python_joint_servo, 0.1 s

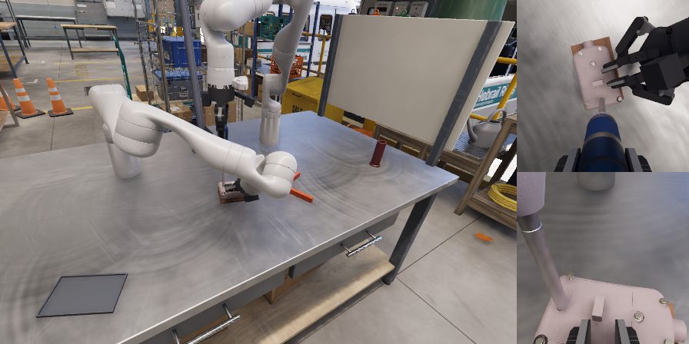R joints 4 85 -66 52 26 103 122, 419 -35 61, -79 10 -61, 12 99 1, 19. L joints 26 37 -48 79 28 75 45, 369 -68 240, 1 0 -100, 87 -50 1, 33. Camera 1053 -381 554, -71 47 -52, 52 85 6
right.servo_j([0.071, 1.484, -1.144, 0.912, 0.451, 1.789, 2.127])
right.gripper.move(0.019)
left.servo_j([0.449, 0.649, -0.835, 1.380, 0.490, 1.316, 0.793])
left.gripper.move(0.033)

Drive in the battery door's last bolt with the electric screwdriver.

right.servo_j([0.068, 1.492, -1.137, 0.924, 0.461, 1.772, 2.127])
left.servo_j([0.446, 0.655, -0.835, 1.385, 0.489, 1.310, 0.794])
left.gripper.move(0.020)
